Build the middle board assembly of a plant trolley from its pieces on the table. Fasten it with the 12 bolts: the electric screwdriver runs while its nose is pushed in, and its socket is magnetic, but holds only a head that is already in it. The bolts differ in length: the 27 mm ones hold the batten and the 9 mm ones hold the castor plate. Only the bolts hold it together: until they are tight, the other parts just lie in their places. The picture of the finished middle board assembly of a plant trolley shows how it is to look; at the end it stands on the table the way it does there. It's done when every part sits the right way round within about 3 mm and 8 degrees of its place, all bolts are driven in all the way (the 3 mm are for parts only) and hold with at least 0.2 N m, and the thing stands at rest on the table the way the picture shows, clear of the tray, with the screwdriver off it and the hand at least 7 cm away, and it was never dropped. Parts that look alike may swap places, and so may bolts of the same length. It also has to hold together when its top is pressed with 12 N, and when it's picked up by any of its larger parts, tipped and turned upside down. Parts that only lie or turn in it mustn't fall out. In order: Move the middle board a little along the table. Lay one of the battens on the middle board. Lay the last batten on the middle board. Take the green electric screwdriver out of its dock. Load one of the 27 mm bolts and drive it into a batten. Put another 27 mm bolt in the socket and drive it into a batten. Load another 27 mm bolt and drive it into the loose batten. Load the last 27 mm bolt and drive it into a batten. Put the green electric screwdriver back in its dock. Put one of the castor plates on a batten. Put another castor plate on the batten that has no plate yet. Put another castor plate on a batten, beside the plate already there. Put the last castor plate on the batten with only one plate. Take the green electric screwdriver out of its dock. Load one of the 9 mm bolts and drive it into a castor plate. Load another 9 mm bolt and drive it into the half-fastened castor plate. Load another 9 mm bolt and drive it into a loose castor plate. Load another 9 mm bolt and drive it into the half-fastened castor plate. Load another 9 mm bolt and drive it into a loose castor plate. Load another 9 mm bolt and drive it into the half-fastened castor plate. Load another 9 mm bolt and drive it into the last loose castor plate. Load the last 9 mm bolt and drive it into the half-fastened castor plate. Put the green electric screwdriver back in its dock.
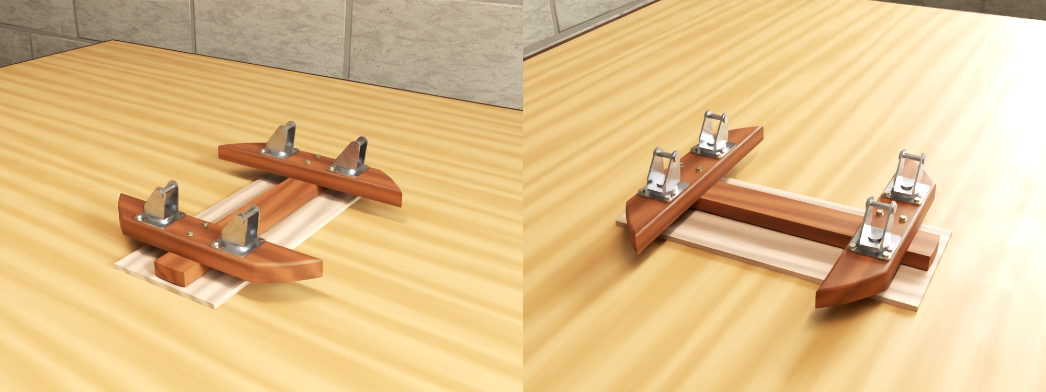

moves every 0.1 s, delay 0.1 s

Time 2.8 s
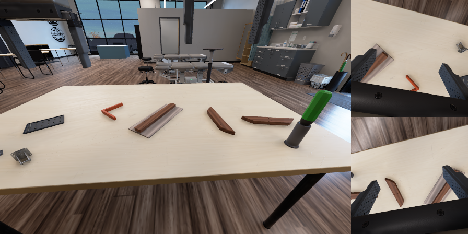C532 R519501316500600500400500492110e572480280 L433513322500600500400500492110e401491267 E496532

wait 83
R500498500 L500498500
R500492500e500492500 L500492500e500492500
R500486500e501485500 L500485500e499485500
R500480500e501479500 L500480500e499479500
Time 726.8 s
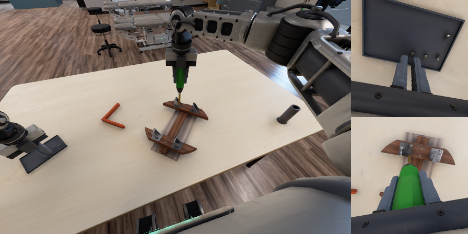C551 R505581365500600500600500497033e562524320 L365626303500600500559500581009e377552234 E485550

L500500500
hold
hold
hold
hold
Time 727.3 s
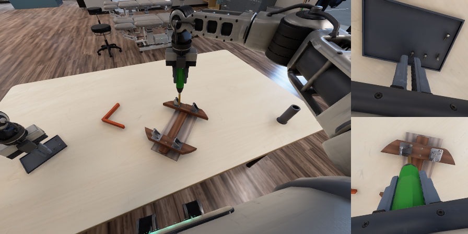C551 R505581365500600500600500497033e562524320 L365626303500600500559500581009e377552234 E485550

hold
hold
hold
hold
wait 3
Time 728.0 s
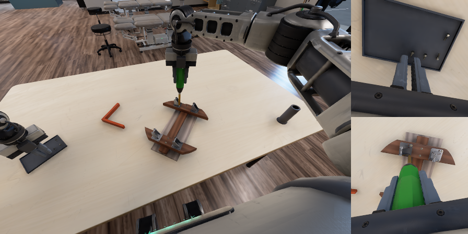C551 R505581365500600500600500497033e562524320 L365626303500600500559500581009e377552234 E485550

hold
hold
hold
hold
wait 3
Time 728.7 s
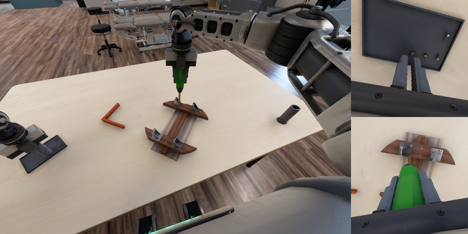C551 R505581365500600500600500497033e562524320 L365626303500600500559500581009e377552234 E485550

hold
hold
hold
hold
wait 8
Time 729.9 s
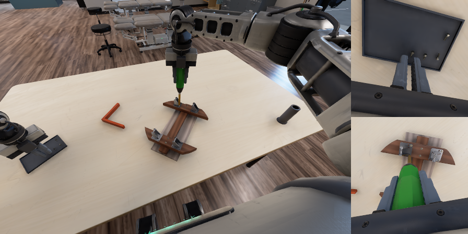C551 R505581365500600500600500497033e562524320 L365626303500600500559500581009e377552234 E485550

hold
hold
hold
hold
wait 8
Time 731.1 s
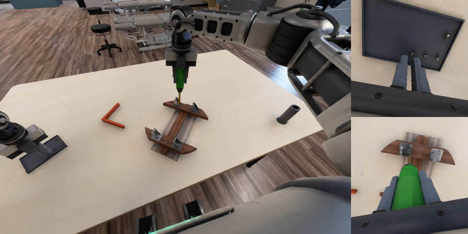C551 R505581365500600500600500497033e562524320 L365626303500600500559500581009e377552234 E485550

hold
R500499500 L500501500
R500500500 L501503501
R500501500 L501505501
R500501500 L501506501
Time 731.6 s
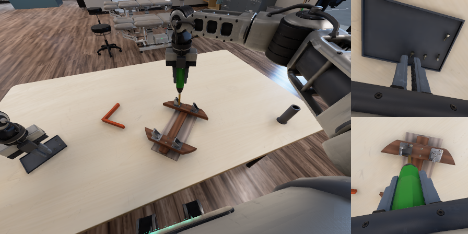C550 R505581365499600500600501497033e562524320 L366626303500600500559500581009e377553234 E485550

R500501500 L500506500
R500501500 L500505500500500500503
L500504499500500500503
R500500500 L500502499500500500495e499497500
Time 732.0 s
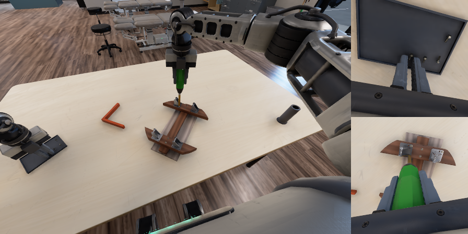C551 R505582365500600500600501497033e561525320 L366629303500600500559500581012e378554235 E485550

L500501500
hold
R499499499
hold
